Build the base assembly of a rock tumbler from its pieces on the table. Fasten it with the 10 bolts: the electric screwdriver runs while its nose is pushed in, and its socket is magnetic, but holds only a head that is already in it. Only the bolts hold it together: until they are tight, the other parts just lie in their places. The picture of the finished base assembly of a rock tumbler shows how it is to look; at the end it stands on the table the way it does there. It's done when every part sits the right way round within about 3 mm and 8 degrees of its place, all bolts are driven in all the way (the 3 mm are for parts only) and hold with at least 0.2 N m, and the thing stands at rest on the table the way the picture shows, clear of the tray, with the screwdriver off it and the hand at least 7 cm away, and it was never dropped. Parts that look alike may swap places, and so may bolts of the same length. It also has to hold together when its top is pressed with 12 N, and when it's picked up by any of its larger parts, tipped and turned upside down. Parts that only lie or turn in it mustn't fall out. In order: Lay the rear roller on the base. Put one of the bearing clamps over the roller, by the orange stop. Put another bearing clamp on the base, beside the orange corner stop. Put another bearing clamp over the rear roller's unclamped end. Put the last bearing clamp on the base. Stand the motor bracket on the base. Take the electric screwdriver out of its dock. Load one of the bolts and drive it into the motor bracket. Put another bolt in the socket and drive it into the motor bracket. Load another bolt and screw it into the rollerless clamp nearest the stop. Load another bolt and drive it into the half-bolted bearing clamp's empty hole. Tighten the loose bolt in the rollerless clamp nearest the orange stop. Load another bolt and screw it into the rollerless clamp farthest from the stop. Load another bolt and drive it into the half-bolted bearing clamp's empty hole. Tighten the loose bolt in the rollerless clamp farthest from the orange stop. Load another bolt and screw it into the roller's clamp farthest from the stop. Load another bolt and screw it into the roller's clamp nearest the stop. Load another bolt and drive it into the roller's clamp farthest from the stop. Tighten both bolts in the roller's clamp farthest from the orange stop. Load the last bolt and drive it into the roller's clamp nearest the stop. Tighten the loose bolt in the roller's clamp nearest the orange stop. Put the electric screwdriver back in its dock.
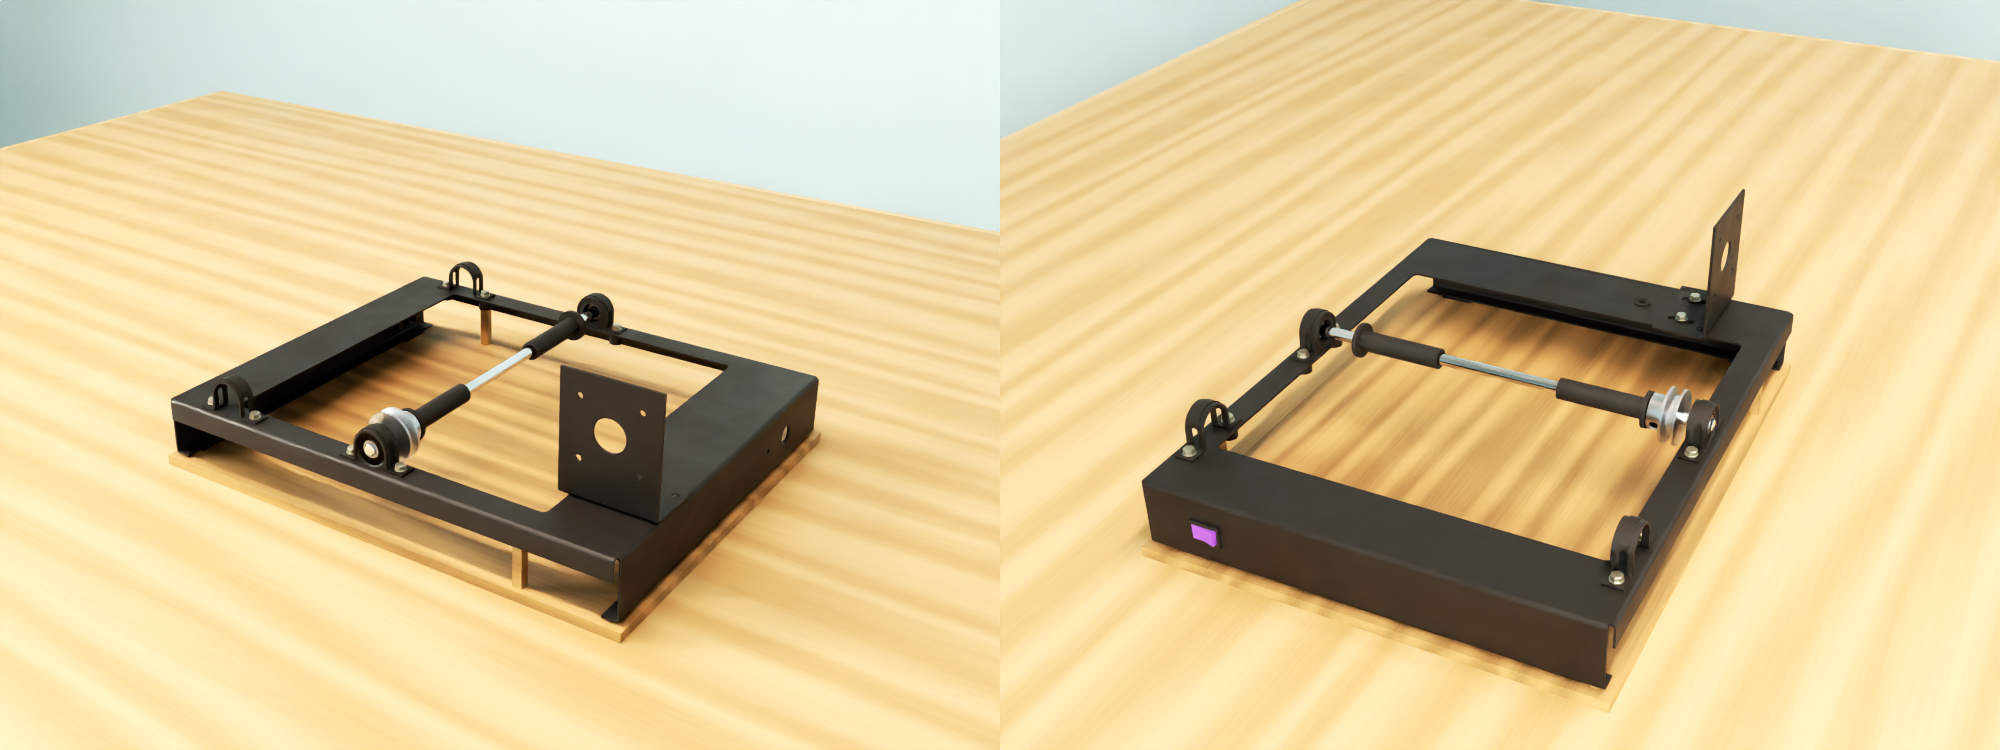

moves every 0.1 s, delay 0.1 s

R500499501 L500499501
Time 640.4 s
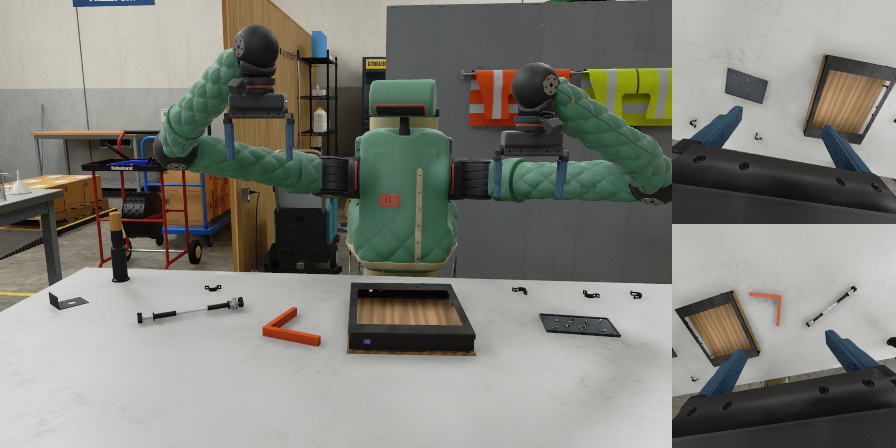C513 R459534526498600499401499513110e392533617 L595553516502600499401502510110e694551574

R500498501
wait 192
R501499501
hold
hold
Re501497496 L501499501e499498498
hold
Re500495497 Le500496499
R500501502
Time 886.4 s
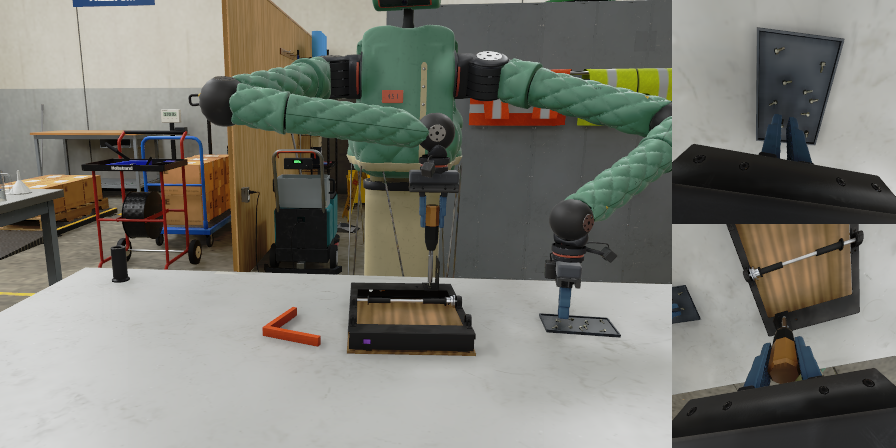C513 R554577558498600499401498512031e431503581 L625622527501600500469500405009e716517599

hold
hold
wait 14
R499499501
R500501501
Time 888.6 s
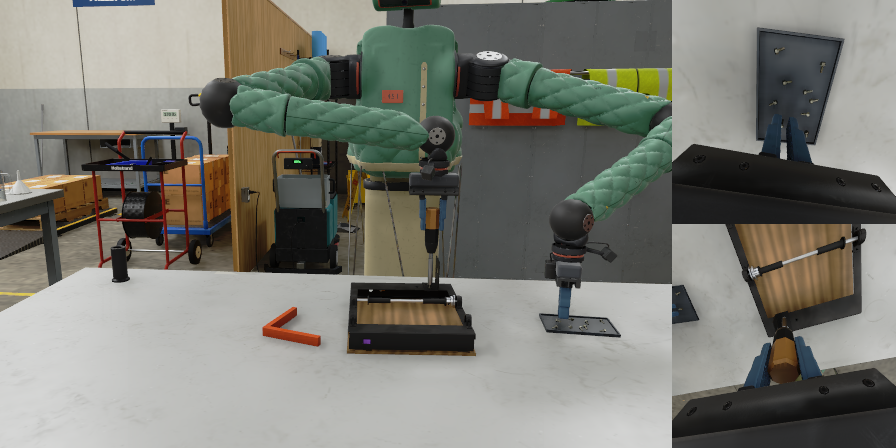C513 R555579558498600499401498512031e432504580 L625622527501600500469500405009e716517599

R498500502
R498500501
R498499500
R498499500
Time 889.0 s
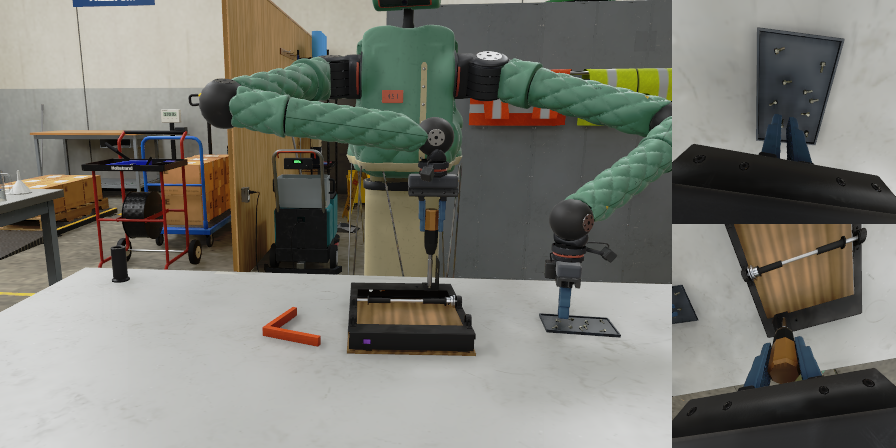C513 R554579558499600499401499512031e431504581 L625622527501600500469500405009e716517599

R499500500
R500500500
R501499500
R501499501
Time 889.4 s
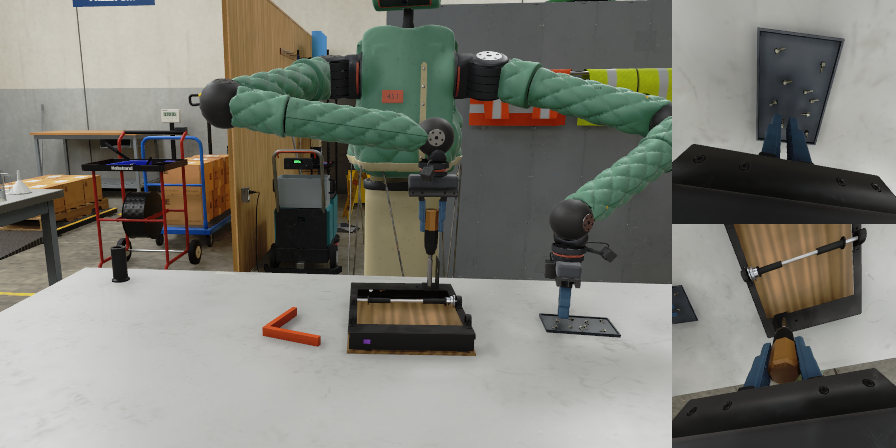C513 R554579557498600499401498512031e432504581 L625622527501600500469500405009e716517599

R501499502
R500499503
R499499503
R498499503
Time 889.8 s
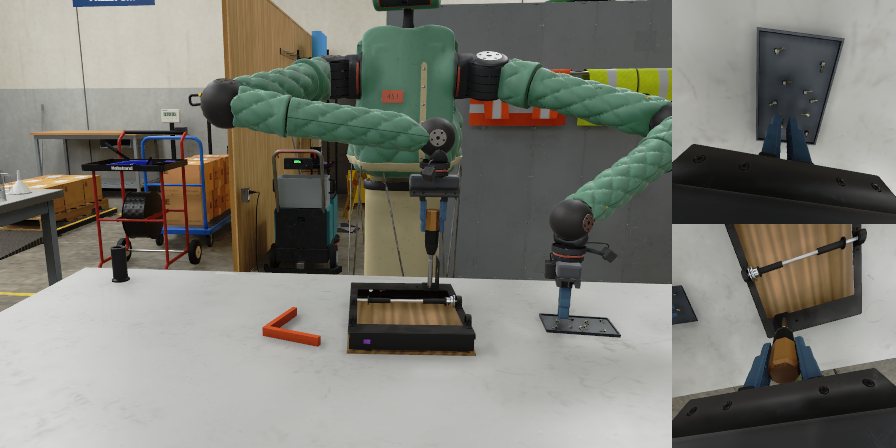C513 R555579558498600498401498512031e432504580 L625622527501600500469500405009e716517599

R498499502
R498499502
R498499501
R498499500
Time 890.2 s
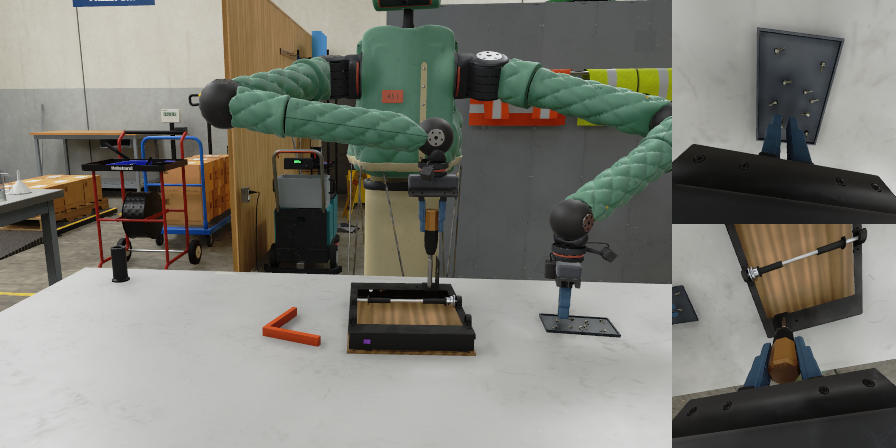C513 R554579558499600498401499512031e431504581 L625622527501600500469500405009e716517599

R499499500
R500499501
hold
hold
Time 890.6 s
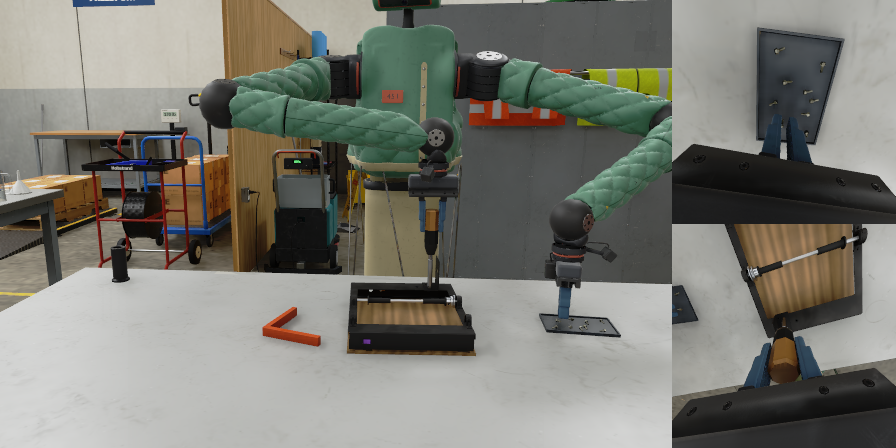C513 R554579558498600499401499512031e432504581 L625622527501600500469500405009e716517599

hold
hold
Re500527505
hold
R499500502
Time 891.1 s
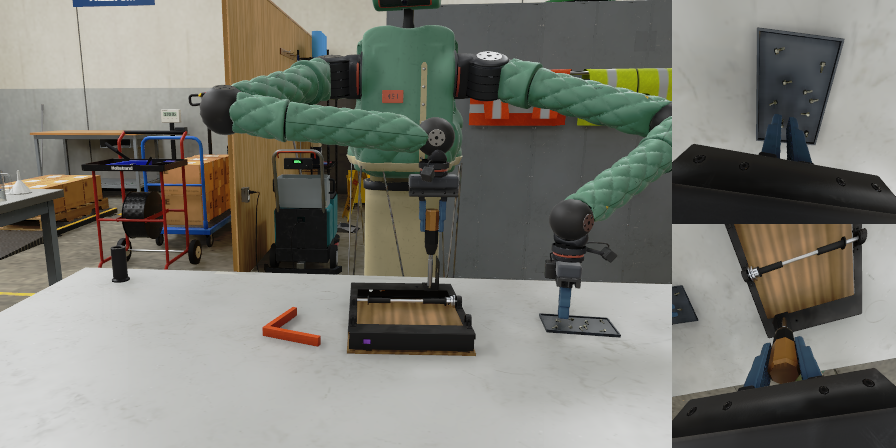C513 R554580558498600498401499512031e431511582 L625622527501600500469500405009e716518599

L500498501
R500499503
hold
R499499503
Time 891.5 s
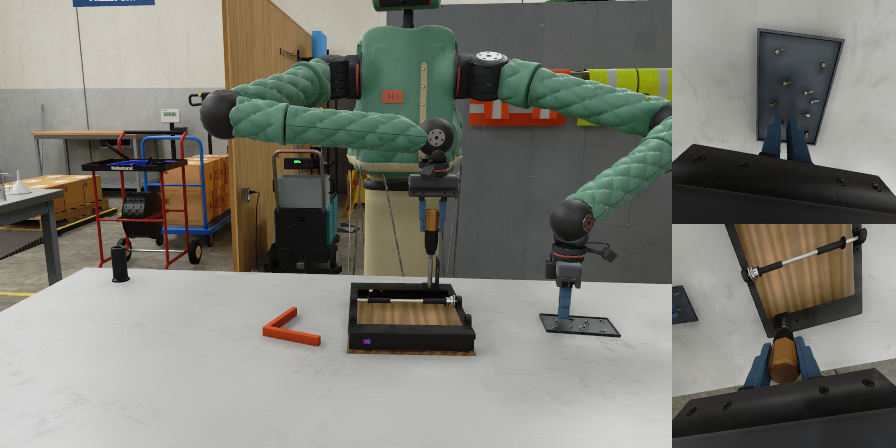C513 R555579558498600498401498512031e431510582 L625622527501600500469500405009e716518599

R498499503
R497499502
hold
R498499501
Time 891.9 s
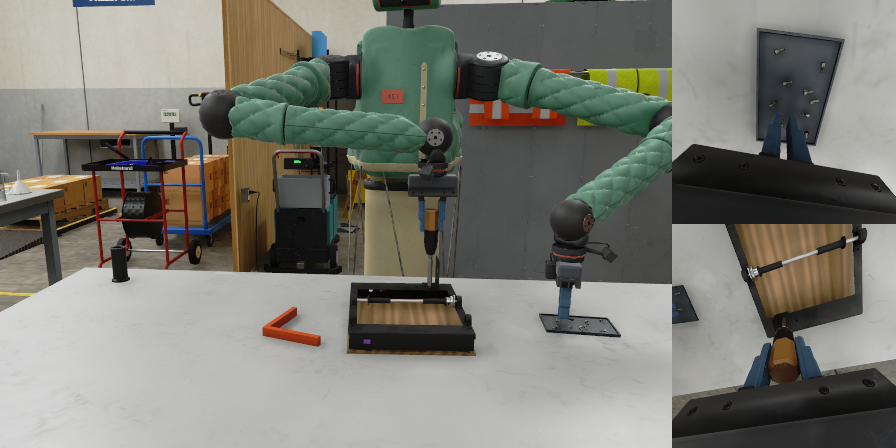C513 R554579558499600498401499512031e430511583 L625622527501600500469500405009e716518599

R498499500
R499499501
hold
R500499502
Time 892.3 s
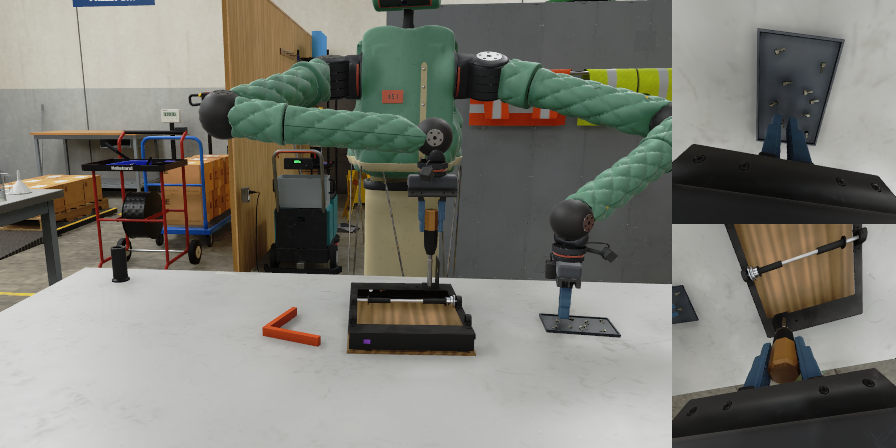C513 R554579558499600498401499512031e430511582 L625622527501600500469500405009e716518599

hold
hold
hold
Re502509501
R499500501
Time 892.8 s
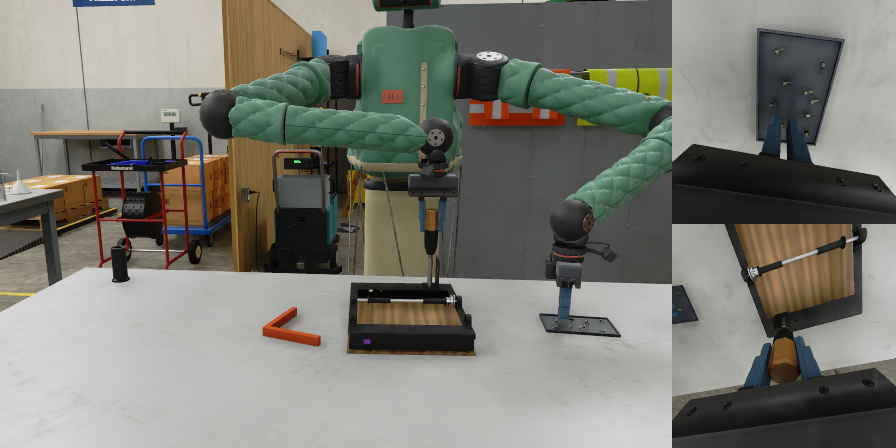C513 R554579558499600498401499512031e431511583 L625622527501600500469500405009e716518599

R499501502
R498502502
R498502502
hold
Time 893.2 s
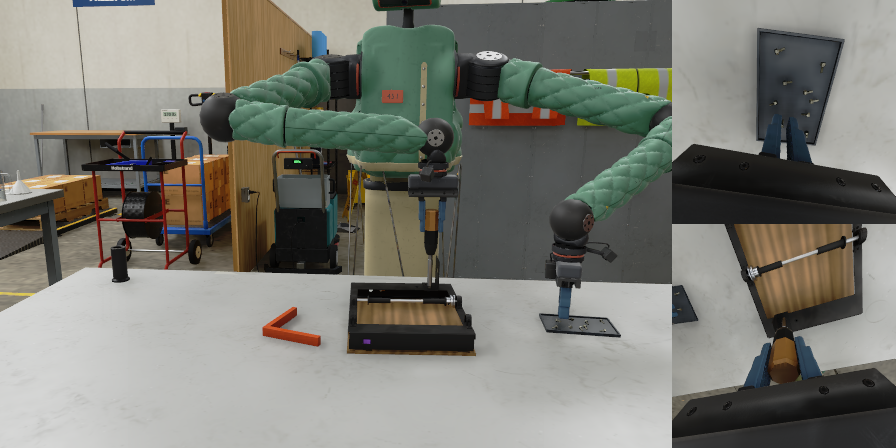C513 R554580558499600498401499512031e430512583 L625622527501600500469500405009e716517599

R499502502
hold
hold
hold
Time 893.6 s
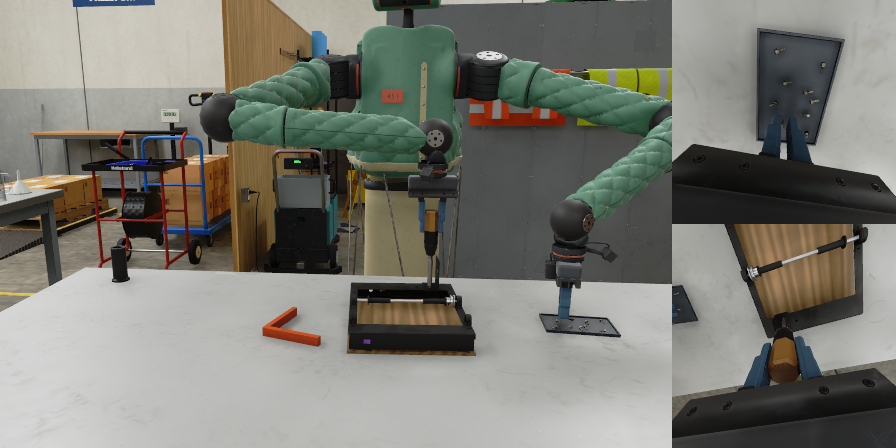C513 R554580558499600498401499512031e431512583 L625622527501600500469500405009e716517599

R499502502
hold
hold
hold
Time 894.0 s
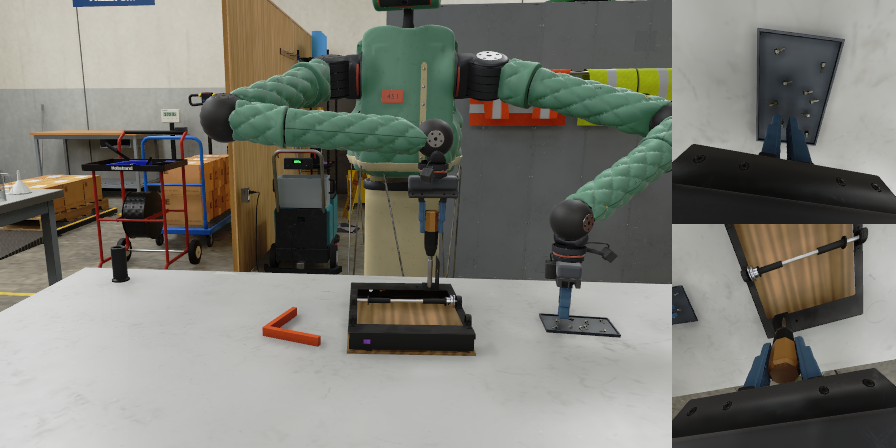C513 R554580558499600498401499512031e431513583 L625622527501600500469500405009e716517599

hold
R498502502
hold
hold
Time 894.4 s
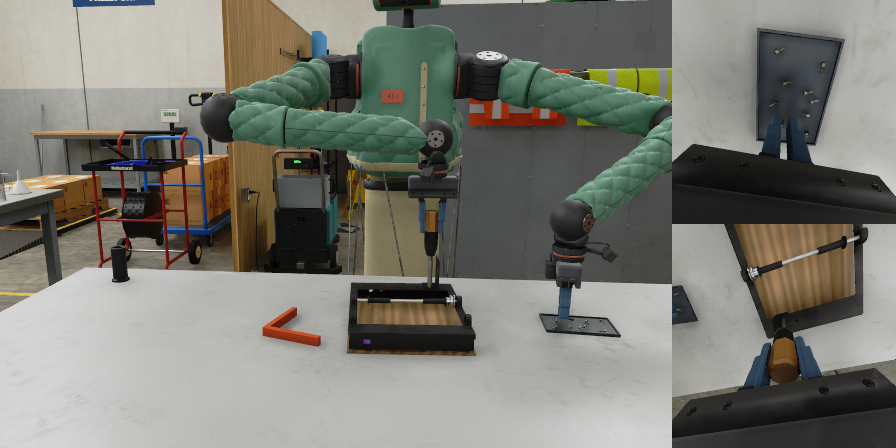C513 R554580558499600498401499512031e430513583 L625622527501600500469500405009e716517599

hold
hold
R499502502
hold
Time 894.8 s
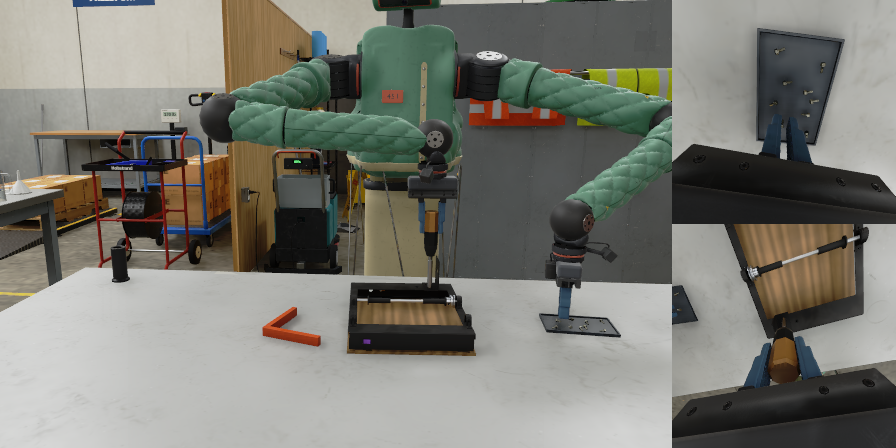C513 R554580558499600498401499512031e431513583 L625622527501600500469500405009e716517599

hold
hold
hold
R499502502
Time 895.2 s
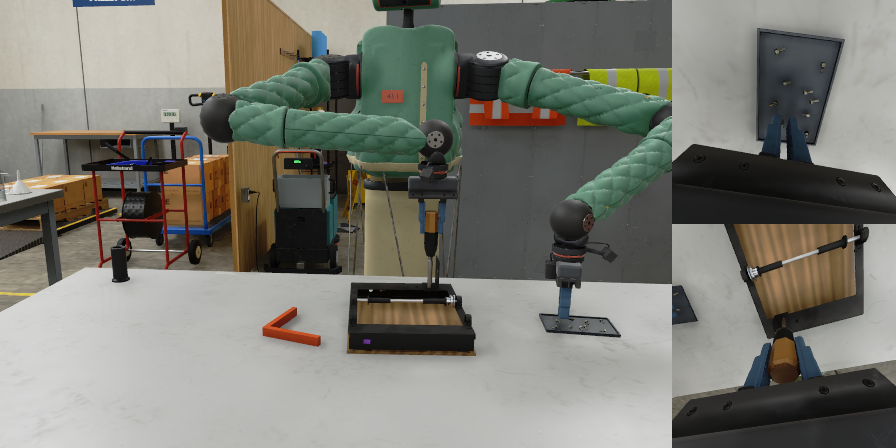C513 R554581558499600498401499512031e431513583 L625622527501600500469500405009e716517599

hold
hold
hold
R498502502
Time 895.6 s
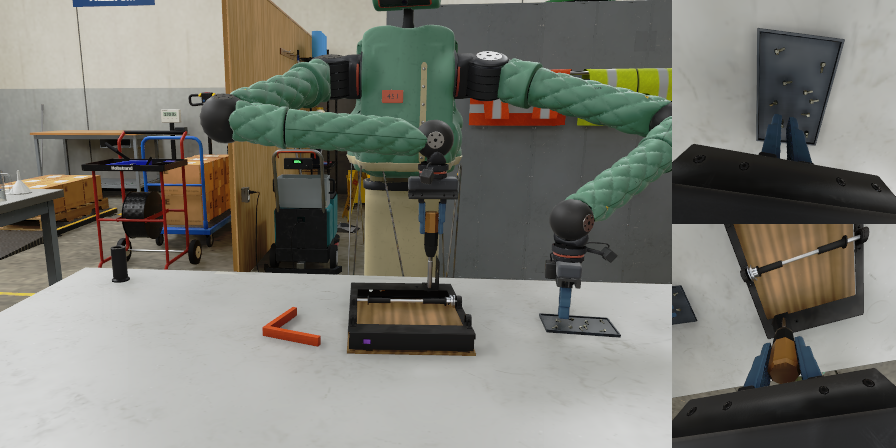C513 R554581558499600498401499512031e431513583 L625622527501600500469500405009e716517599

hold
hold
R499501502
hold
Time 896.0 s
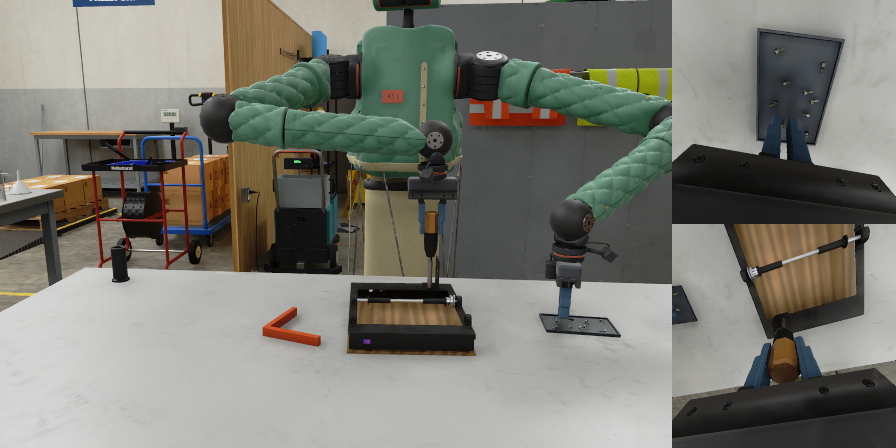C513 R554581558499600498401499511031e431513583 L625622527501600500469500405009e716517599

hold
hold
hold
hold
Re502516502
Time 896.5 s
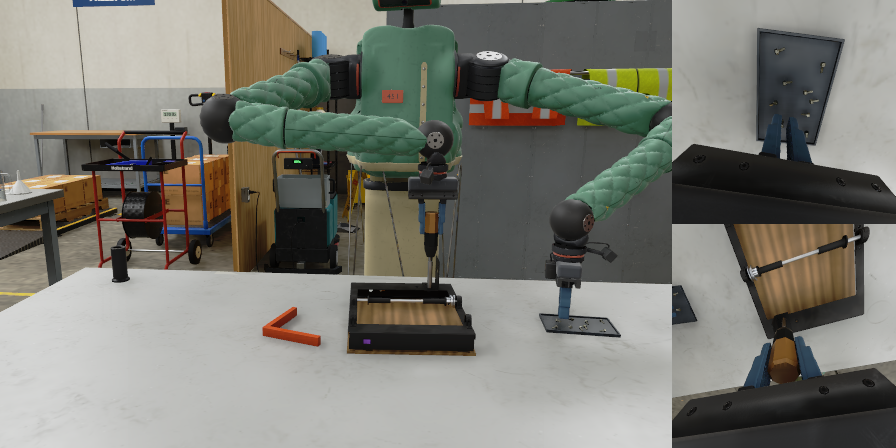C513 R554581558499600498401499512031e431513583 L625622527501600500469500405009e716517599

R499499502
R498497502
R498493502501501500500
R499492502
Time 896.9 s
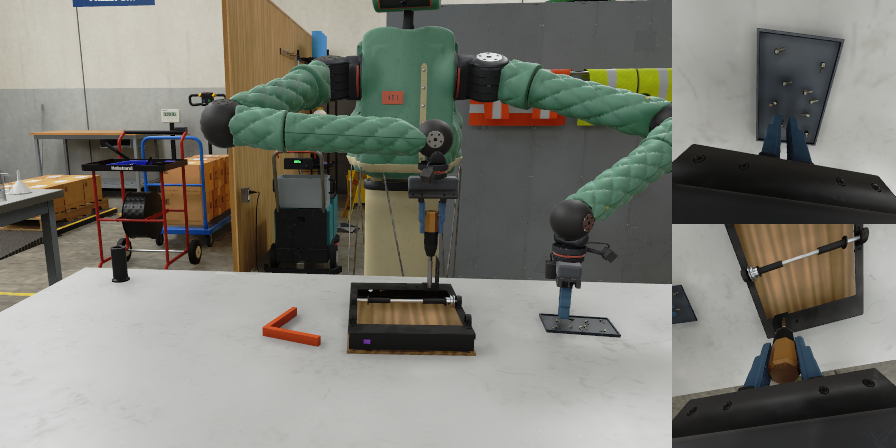C513 R554580558499600498401499513031e430516584 L625622527501600500469500405009e716518599

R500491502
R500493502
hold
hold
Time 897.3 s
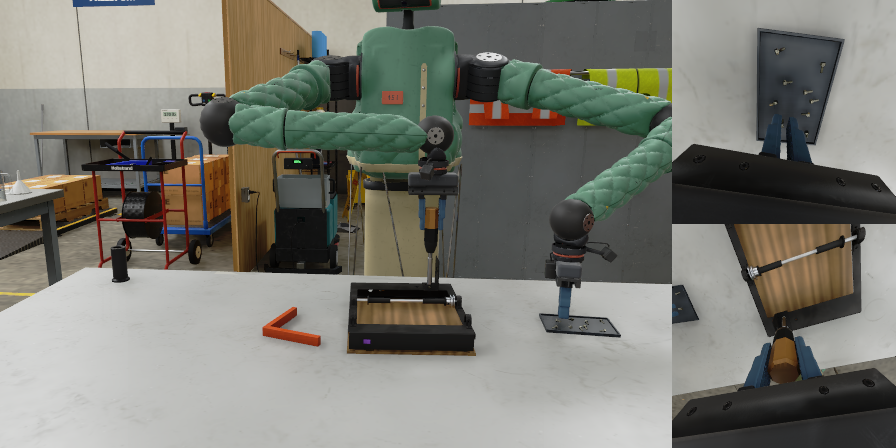C513 R554578558498600499401499513031e431515583 L625622527501600500469500405009e717518600

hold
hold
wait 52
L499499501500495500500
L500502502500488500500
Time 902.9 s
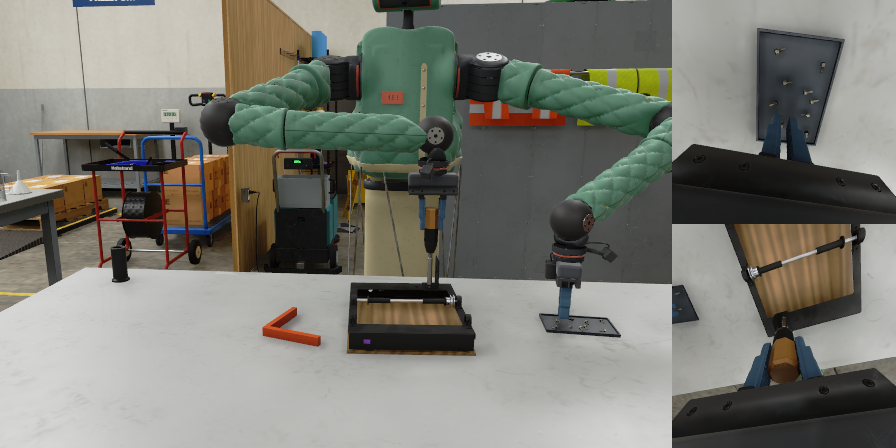C513 R554578558499600499401499513031e431515583 L625622527501600500470500405009e716518600

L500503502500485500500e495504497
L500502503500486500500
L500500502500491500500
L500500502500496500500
